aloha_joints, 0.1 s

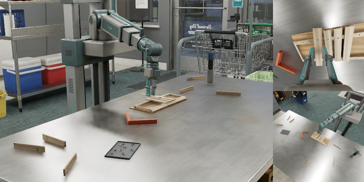R joints 23 78 71 67 -7 -75 -10, 587 -261 67, 0 -13 -99, 20 97 -13, 23. Torso joints 690. Base. Camera 1688 -1865 578, -58 78 -25, 80 59 -1
[0.407, 1.357, 0.071, 0.067, -0.125, -1.308, -0.174, 0.24, 0.690, 0.000, 0.000, 0.000]

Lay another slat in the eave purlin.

[0.285, 1.348, 0.065, 0.062, -0.143, -1.316, -0.128, 0.20, 0.690, 0.000, 0.000, 0.000]
